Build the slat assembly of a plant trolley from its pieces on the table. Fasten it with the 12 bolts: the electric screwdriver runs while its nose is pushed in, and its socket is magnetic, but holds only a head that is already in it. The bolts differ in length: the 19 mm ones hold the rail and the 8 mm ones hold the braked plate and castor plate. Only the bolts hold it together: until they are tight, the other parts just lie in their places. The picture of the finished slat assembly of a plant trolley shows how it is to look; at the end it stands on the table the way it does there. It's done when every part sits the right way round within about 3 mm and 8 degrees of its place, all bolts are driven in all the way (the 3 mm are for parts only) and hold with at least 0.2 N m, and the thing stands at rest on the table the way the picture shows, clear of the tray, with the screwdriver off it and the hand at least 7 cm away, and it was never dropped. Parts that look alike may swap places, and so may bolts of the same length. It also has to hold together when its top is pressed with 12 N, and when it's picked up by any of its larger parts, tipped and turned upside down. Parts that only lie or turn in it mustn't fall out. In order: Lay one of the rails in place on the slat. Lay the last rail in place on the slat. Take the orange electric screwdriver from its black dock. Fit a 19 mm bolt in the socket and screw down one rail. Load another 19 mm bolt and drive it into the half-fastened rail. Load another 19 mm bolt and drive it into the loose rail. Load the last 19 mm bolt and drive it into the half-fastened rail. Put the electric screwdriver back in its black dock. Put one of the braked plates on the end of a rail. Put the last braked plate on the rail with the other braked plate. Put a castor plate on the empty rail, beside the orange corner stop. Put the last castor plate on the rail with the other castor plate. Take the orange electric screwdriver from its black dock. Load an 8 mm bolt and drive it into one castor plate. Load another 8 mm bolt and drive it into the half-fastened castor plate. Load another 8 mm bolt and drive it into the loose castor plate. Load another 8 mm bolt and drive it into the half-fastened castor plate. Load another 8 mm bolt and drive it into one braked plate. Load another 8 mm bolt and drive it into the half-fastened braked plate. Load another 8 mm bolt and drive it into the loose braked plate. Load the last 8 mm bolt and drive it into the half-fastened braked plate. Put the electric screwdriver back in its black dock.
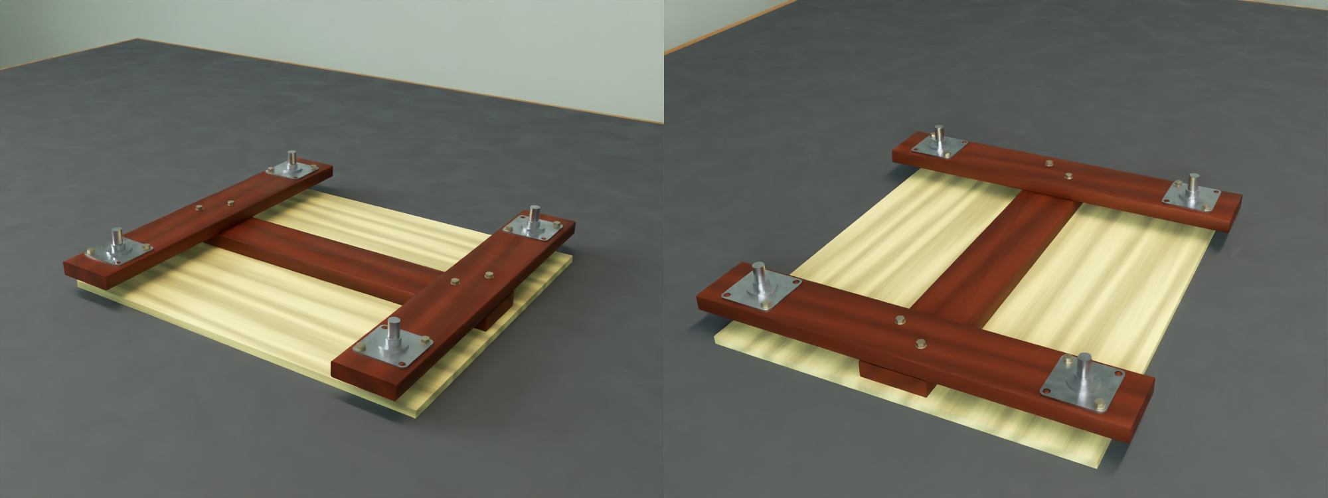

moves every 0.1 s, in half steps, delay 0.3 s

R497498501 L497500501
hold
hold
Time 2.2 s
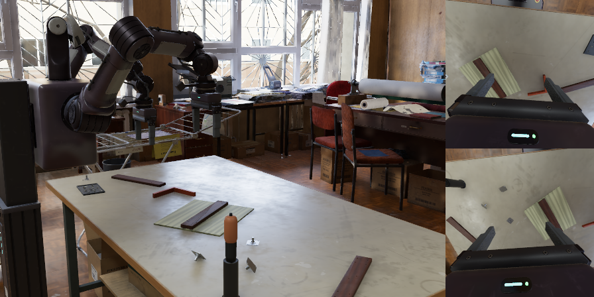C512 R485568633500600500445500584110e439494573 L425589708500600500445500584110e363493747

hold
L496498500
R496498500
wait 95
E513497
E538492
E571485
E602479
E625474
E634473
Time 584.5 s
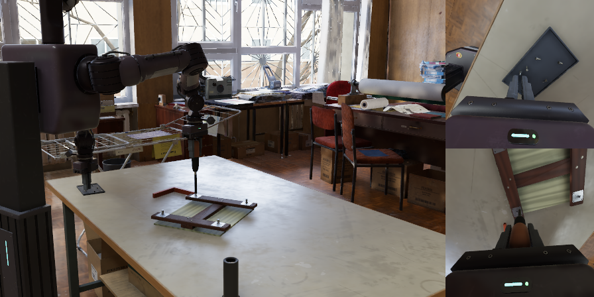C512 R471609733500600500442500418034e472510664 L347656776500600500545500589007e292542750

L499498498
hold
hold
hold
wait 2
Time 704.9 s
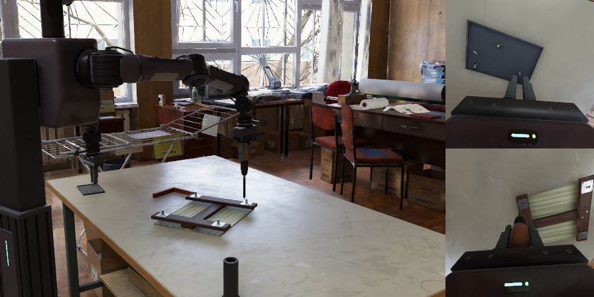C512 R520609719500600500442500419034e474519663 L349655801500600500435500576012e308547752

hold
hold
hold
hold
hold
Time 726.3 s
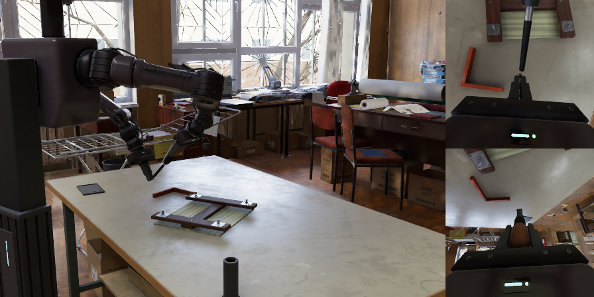C512 R450604722442571541443500418034e486529622 L424636741542586470443500418002e336527758

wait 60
L499496498
L503492493
L507488490
L504488492
L500492497
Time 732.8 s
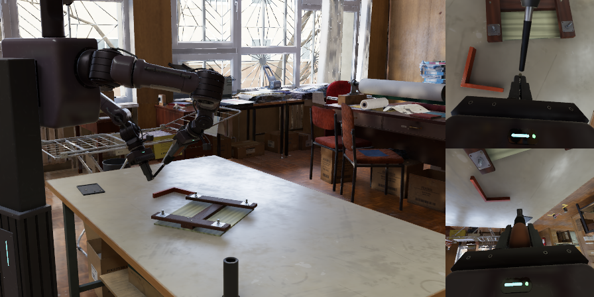C512 R450604723442571541443500418034e486529621 L424635741542586471443500418002e336527758

L499498498
hold
L500496500
hold
L498494501
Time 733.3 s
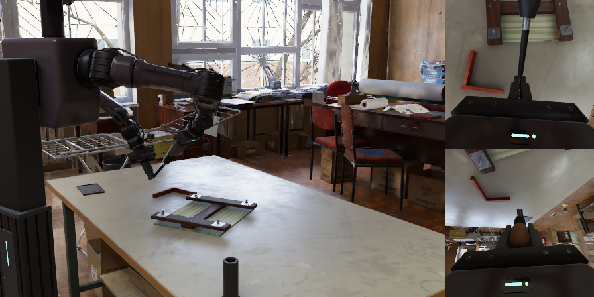C512 R450604722442571541443500418034e486529621 L426634740542586471443500418002e337526758

L497494500
L496494498
L495496496
L497498495
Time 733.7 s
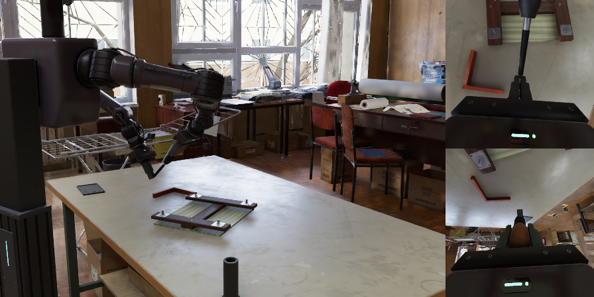C512 R450603723443571541442501418034e486529621 L426633740542586471443500418002e337526758

R497498500503496498500 L499498496
R496498501513486491500e501492512 L502498496
R497498502520476486500 L502498499
R496498501523474484500 L502496499
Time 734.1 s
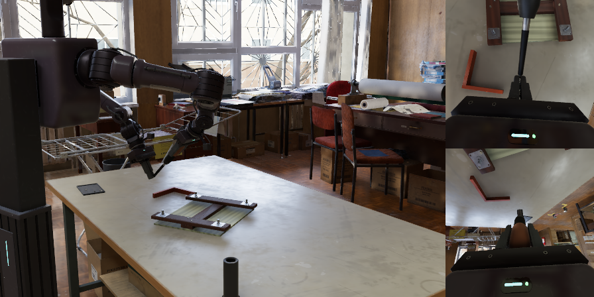C512 R450603722442571541443501418034e486529621 L425633740542586471443500418002e336525758

R494500499524474485500
R496498501524472485500 L499492496
R496498501523472484500
R496498501523472484500 L501492494
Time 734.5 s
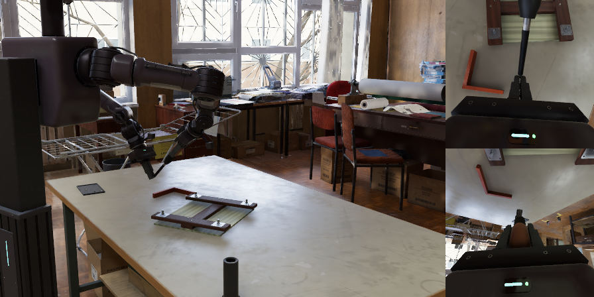C512 R450603723443571541456516411034e487527622 L426633740542586471443500418002e337525757

R496500501523474484500
R496500501523474484500
R496500501523474484500
R496500501523474484500
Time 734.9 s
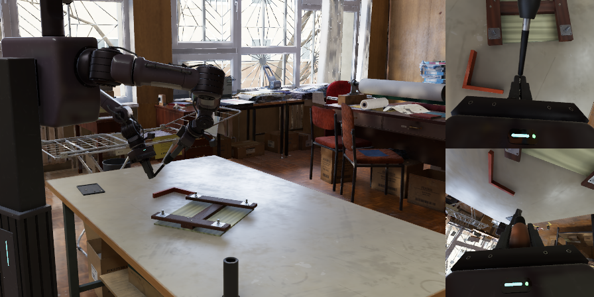C512 R450603723442571540482537409034e487526622 L426633740542586471443500418002e337525758

R496498501523474484500
R496500501523472484500
R496500501526472484500
R496500501524474485500
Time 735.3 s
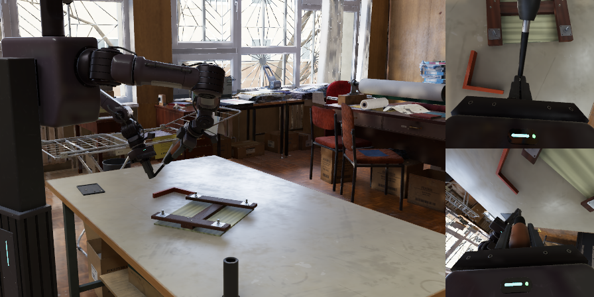C512 R450603723442571540503551414034e487525623 L426633740542586471443500418002e337525758

R496498501523474484500
R496498501523474484500e500488510
R496498501524474485500
R496498501524472483500
